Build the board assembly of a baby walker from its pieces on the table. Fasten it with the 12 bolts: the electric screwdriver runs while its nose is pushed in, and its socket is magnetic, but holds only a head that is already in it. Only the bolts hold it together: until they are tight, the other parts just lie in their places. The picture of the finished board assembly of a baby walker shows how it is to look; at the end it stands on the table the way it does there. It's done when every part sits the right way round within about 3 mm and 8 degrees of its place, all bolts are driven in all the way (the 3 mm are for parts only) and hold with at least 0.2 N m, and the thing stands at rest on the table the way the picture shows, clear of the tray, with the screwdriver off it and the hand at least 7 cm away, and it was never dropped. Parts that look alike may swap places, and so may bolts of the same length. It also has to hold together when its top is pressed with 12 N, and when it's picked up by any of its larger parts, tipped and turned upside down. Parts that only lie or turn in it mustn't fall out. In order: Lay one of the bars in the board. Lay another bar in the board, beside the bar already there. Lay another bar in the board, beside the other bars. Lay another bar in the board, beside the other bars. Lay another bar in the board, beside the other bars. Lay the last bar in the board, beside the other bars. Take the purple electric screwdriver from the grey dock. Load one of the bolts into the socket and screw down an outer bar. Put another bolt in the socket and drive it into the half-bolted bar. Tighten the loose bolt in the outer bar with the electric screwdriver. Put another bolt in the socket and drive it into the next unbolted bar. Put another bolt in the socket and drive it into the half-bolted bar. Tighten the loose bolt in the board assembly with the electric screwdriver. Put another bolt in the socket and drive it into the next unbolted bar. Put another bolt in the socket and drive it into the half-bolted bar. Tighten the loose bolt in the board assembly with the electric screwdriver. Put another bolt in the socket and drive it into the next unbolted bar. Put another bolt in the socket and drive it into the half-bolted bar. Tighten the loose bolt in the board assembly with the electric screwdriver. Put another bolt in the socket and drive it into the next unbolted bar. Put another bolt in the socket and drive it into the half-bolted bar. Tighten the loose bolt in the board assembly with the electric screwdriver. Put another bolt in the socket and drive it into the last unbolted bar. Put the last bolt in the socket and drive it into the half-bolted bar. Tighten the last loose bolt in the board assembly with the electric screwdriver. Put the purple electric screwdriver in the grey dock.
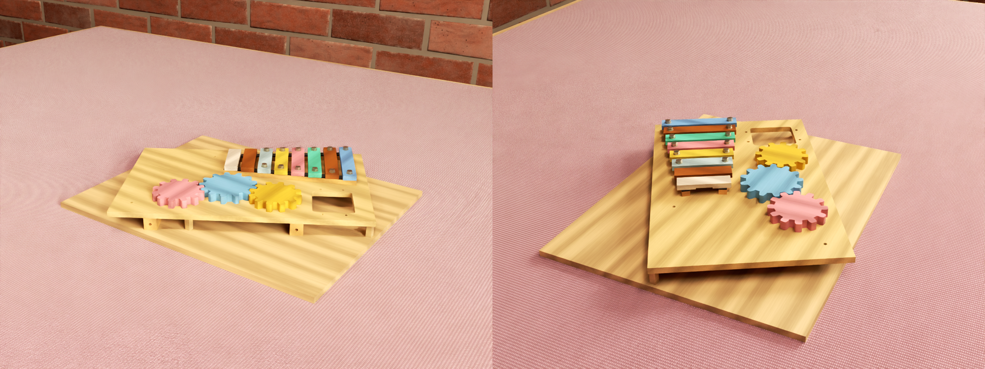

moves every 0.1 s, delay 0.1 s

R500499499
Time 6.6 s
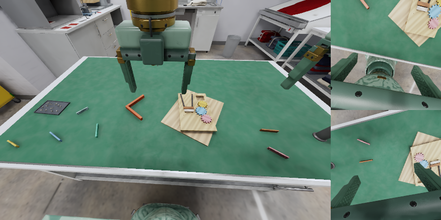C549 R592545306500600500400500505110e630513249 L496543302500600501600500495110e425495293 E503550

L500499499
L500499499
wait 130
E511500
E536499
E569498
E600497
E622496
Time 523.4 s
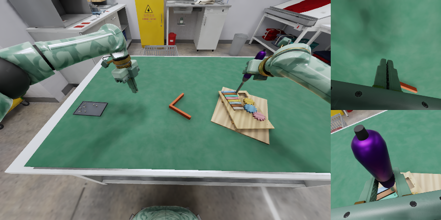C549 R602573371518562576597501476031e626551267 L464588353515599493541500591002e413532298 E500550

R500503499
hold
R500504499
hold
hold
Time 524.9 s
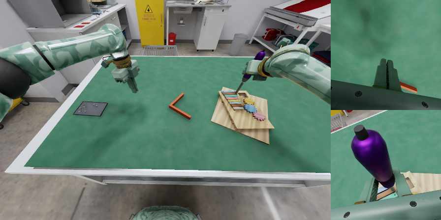C549 R602573371519562576597500476031e626551267 L464588353515599493541500591002e413532298 E500550

hold
R501504499
hold
hold
hold
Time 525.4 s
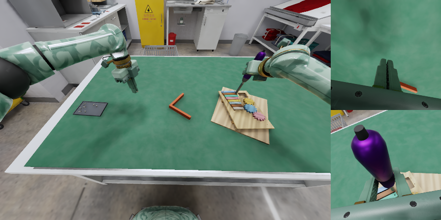C549 R602573371518562576597501476031e626551267 L464588353515599493541500591002e413532298 E500550

hold
R500504499
hold
hold
hold
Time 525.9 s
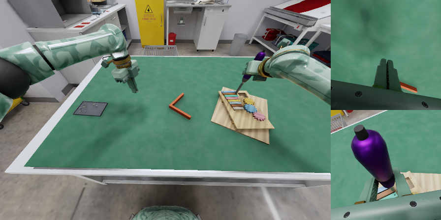C549 R602573371518562577597501477031e626551267 L464588353515599493541500591002e413532298 E500550

hold
hold
hold
hold
R501503500499498500500
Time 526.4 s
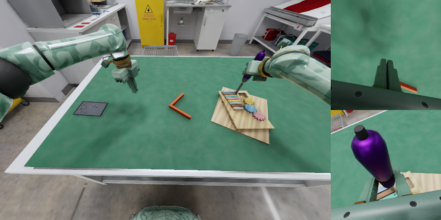C549 R602573371518562577597501476031e626551267 L464588353515599493541500591002e413532298 E500550

R501501500499496500500
R501493500
R501484500499499499500
R500481500
hold
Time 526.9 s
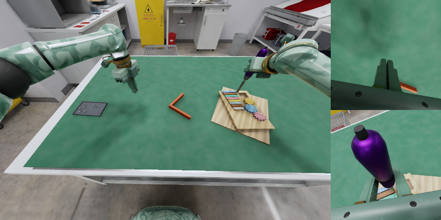C549 R602568371516563576598500480031e626549267 L464587353515599493541500591002e413532298 E500550

hold
hold
R500498499
hold
hold
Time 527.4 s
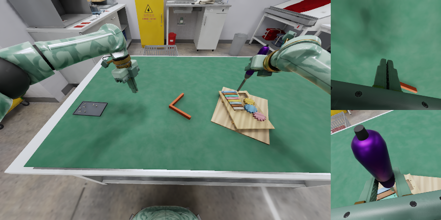C549 R602568371516563576598500480031e626549267 L464588353515599493541500591002e413532298 E500550

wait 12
R495499499
R485499498500501500500
R475500498500502500500
R468500499500502500500
R469501500500502500500
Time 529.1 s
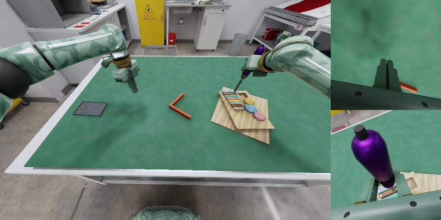C549 R596569371517563576598500478031e624550269 L464588353515599493541500591002e413532298 E500550

R479503499
R489504498
R496502498
hold
hold
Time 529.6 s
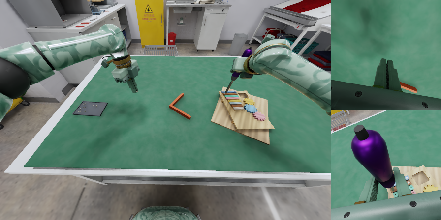C549 R586571371518563576597500476031e620552274 L464588353515599493541500591002e413532298 E500550

hold
hold
R500498499501501500500
hold
R500499499500500500500
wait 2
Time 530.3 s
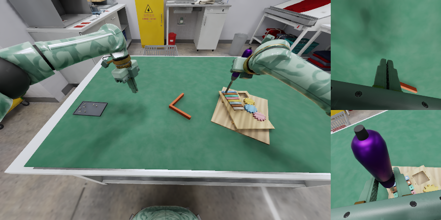C549 R586571371518563576597500476031e620552274 L464588353515599493541500591002e413532298 E500550

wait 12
R499499498
R498499498
R498499498
R498499498
R500499499
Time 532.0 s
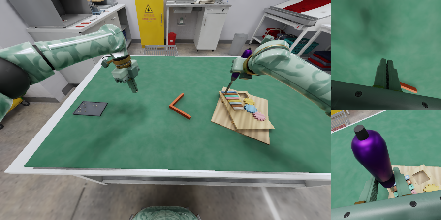C549 R586571371518563576597500476031e620552274 L464588353515599493541500591002e413532298 E500550

R501499501
R499498501
R497498500
R498499498
R500499497
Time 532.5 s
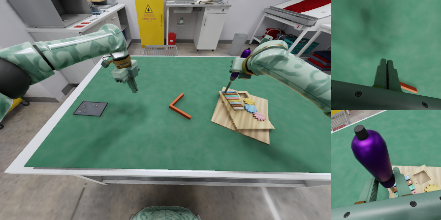C549 R585571371518563576597500476031e620552275 L464588353515599493541500591002e413532298 E500550

R502498497
R502498498
R501499500
R500499502
R499499501
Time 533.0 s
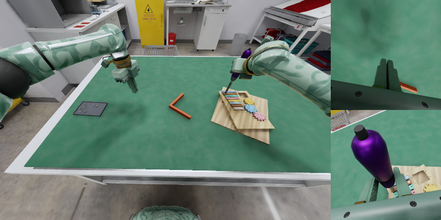C549 R586572371518563576597500476031e620552274 L464588353515599493541500591002e413532298 E500550

R499499498
R499500497
R500500498
R500502499
R500502499
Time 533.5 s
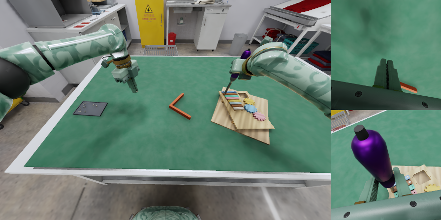C549 R586572371518562576597501476031e620552274 L464588353515599493541500591002e413532298 E500550

R500502498
hold
hold
R499502499
hold
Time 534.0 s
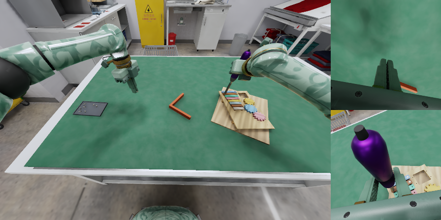C549 R586572371519562576597501476031e620553274 L464588353515599493541500591002e413532298 E500550

hold
hold
hold
hold
hold
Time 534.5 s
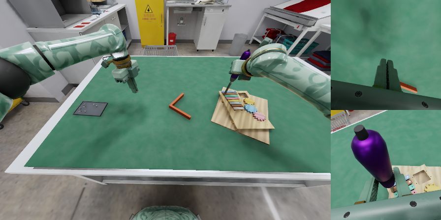C549 R586572371519562576597500476031e620553274 L464588353515599493541500591002e413532298 E500550

hold
hold
hold
hold
R499503499
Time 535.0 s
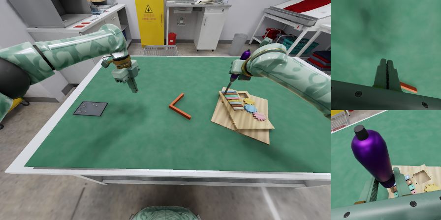C549 R586572371519562576597500476031e620553274 L464588353515599493541500591002e413532298 E500550

hold
R500503499
hold
hold
hold
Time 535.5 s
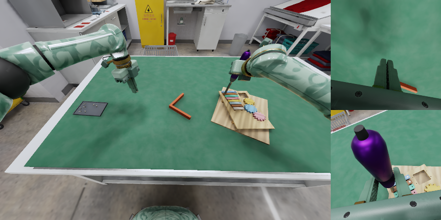C549 R586573371519562576597500476031e620553274 L464588353515599493541500591002e413532298 E500550

hold
hold
hold
hold
hold
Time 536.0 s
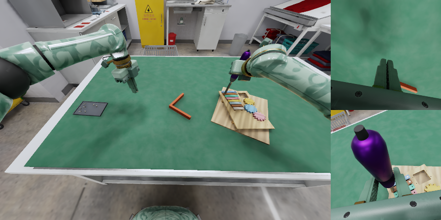C549 R586573371519562576597500476031e620553274 L464588353515599493541500591002e413532298 E500550

R500503499
hold
R500503500
R500504500
hold
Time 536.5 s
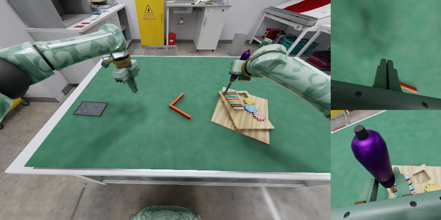C549 R586573371519562576597501476031e620553274 L464588353515599493541500591002e413532298 E500550

R500503499
hold
R499503499
hold
hold
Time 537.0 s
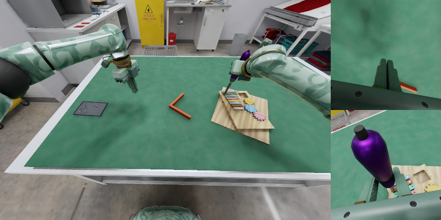C549 R586573371519562576597500476031e620553274 L464588353515599493541500591002e413532298 E500550

hold
hold
hold
hold
R499503499
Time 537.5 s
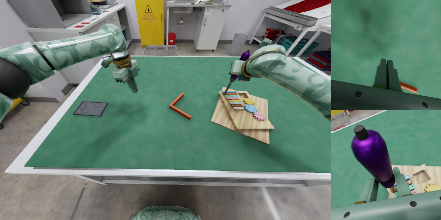C549 R586573371519562576597500476031e620553274 L464588353515599493541500591002e413532298 E500550

hold
hold
hold
R500503499
hold
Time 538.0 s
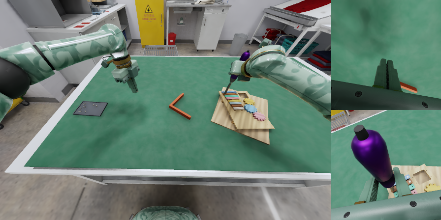C549 R586573371518562576597500477031e620553274 L464588353515599493541500591002e413532298 E500550

hold
hold
hold
hold
R499502499
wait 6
R500503499
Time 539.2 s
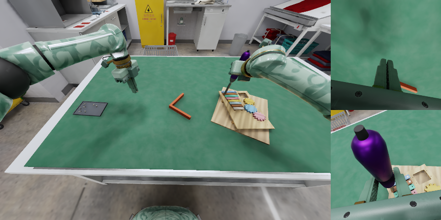C549 R586573371519562576597500476031e620553274 L464588353515599493541500591002e413532298 E500550

hold
hold
R500503499
hold
hold
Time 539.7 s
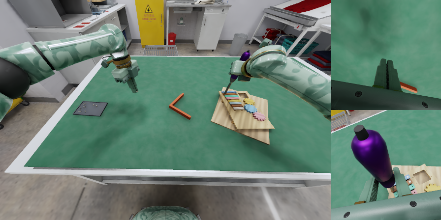C549 R586573371519562576597500476031e621553274 L464588353515599493541500591002e413532298 E500550

R499503499
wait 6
R500502499499497500500
R500498499499496500500
R500487500
R500481501
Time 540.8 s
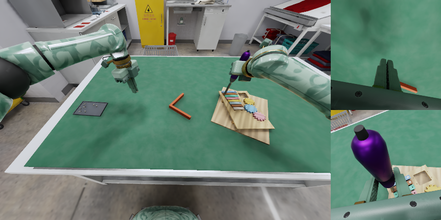C549 R586573371516562577598500479031e621553273 L464588353515599493541500591002e413532298 E500550

R500483499
hold
L500500499
R500499500
hold
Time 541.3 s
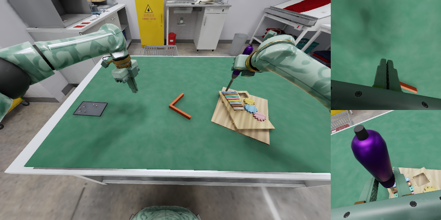C549 R586568371516563576598500479031e621551274 L464588353515599493541500591002e413532298 E500550

hold
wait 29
R499497498500500501500
R494490496499501503500
R487484493498503505500
R473489486496508510500
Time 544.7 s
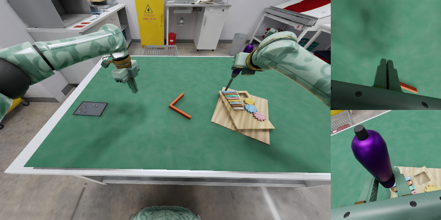C549 R584566370515564575598503478031e620550274 L464588353515599493541500591002e413532298 E500550

R461496480494511516500
R452499478493513518500e483492519
R450499477494513519500
R451500479496513519500
R453501480497513520500
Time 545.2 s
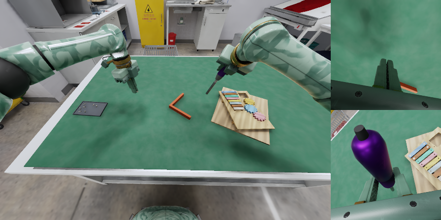C549 R561564360509575566585528457031e613547283 L464588353515599493541500591002e413532298 E500550

R453502479498513520500
R454501477500512520500
R453502479502512520500
R452504481503513519500
R451504482504513519500
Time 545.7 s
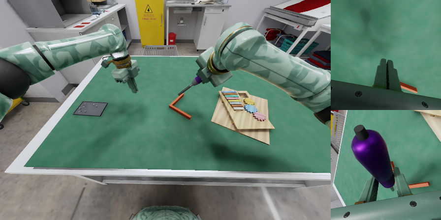C549 R535566349495576565556556439031e604547290 L464588353515599493541500591002e413532298 E500550

R452503482506512518500
R454503482508512518500
R455504483508512517500
R457507485507510515500
R461510490506508511500
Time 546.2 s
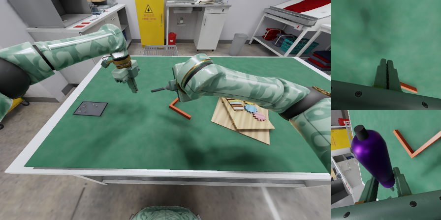C549 R510569340489564576519577439031e588551297 L464588353515599493541500591002e413532298 E500550

R471510498504504506500
R481509504
R492504504
R498500501
hold
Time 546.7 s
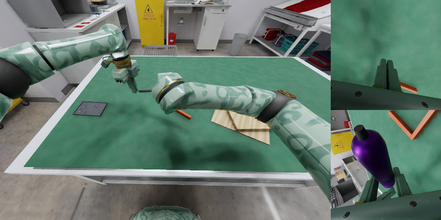C549 R498574340488559580509581441031e575556300 L464588353515599493541500591002e413532298 E500550

hold
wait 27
R500499499
R497501500
R493502501
R493501501 L500498499
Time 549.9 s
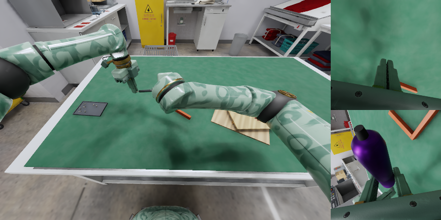C549 R497574340488559580510581441031e574557300 L464588353515599493541500591002e413532298 E500550

R496498500
R499498500
R501499500
R501501499
R500501497
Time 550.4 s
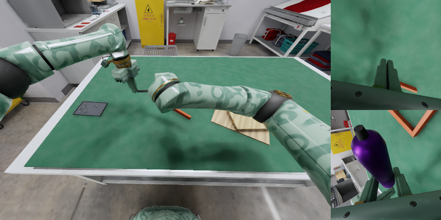C549 R496575341488559580509580441031e573557300 L464587353515599493541500591002e413532298 E500550

R499499496
R499497497
R499496500
R500497502
R501500501
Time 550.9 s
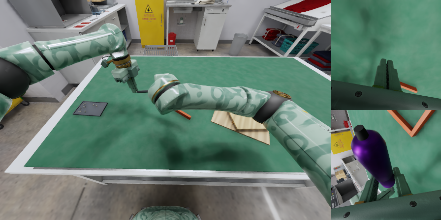C549 R495575341488559580510580441031e573557300 L464587353515599493541500591002e413532298 E500550

R501501500
R500501498
R498499497
hold
R499497499
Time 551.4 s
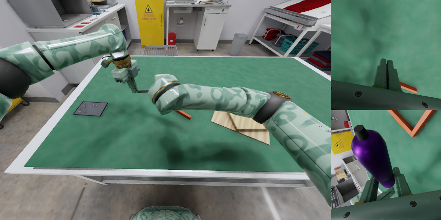C549 R496575341488559580509581442031e573557300 L464587353515599493541500591002e413532298 E500550

hold
R500498500
hold
R500499499
hold
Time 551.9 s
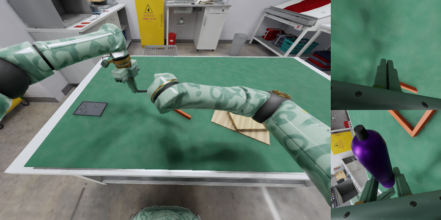C549 R496575341488559580509581442031e573557300 L464587353515599493541500591002e413532298 E500550

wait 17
R499499500
R497500501
R496500501
R496501501
R496500501
hold
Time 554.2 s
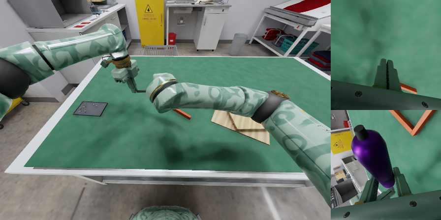C549 R494576342488559580510580441031e572557300 L464588353514599494541500591001e413532298 E500550

R499499500 L503498498
R500499500
R501499498
R501499497
R501499498
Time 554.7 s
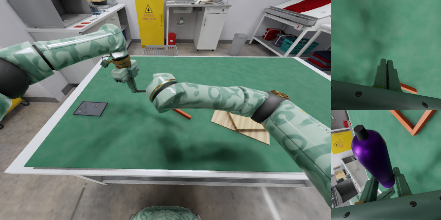C549 R495575341488559580509581442031e572557300 L464588353515599493541500591002e413532298 E500550

hold
hold
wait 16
R500499498
R501498498
R502498498
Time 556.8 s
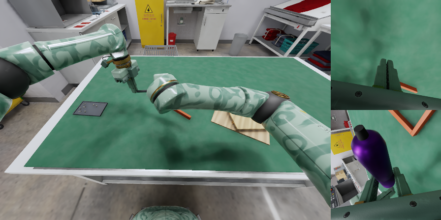C549 R495575341488559580509581442031e572557300 L464587353515599493541500591002e413532298 E500550

hold
hold
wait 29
R499499499
R498499500 L499500500500500500515
L499500500500500500506
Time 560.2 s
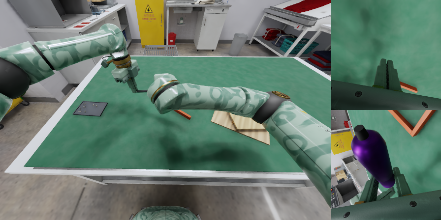C549 R495575341488559580509581442031e572557300 L464587353515599493541500591003e413532298 E500550

L500500499500500500493
hold
R503497498 L497499500
R512493494 L487500504
R523489493499499498500 L476501505501502501500
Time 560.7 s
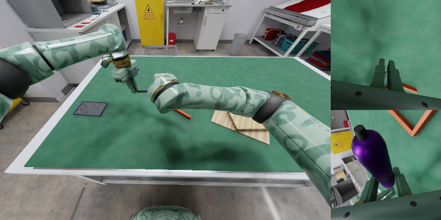C549 R497574340488559580510581442031e574557300 L462588354515599493542500591007e412532298 E500550

R533487497496495493500 L466502499501506502500
R541487504493492488500 L459504494502509503500
R548486510492490485500 L454506494502511503500
R551486514492488482500 L452507494502512504500
R552488516493488481500 L452509493503512504500
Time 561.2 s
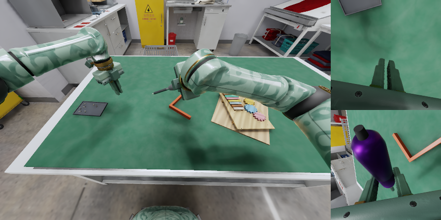C549 R520568343491571569537567436031e594548295 L439591352509599494556499583007e399535292 E500550

R552489515494488481500 L452513493503512504500
R551490515496488480500 L452515494502512504500
R551490517498488480500 L453516495502512503500
R551491518499488480500 L453516494503512503500
R551491518500488479500e518502487 L453516493503511503500
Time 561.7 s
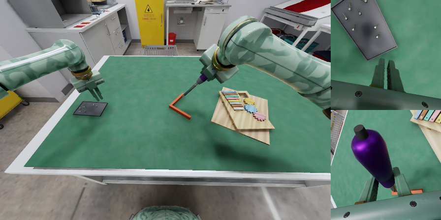C549 R546564352502578563570544443031e606544289 L415598349503600498573500569007e389539284 E500550

R552491518502488479500 L456517492503511503500
R553492518504487480500 L462517493503510503500
R552491518506487480500 L470513495503508502500
R549494517507488480500 L479508496502505501500
R544499516507489482500 L490503498501502501500
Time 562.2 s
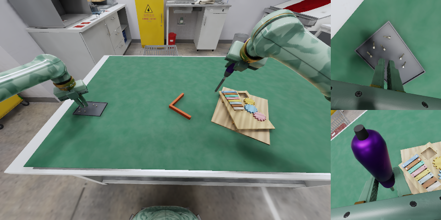C549 R577560364517569571594511467031e618546278 L394607346498600503584500554007e379545274 E500550

R535505513506491486500
R519513507503494493500
R505516501501498498500
R499509499
hold
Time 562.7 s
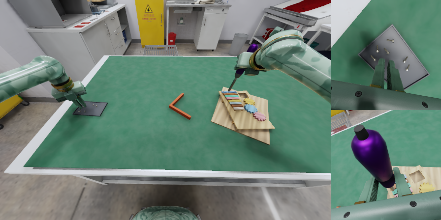C549 R587566367519563575597500476031e622549273 L393607346498600503584500554007e379545274 E500550

L500499499
hold
hold
hold
hold
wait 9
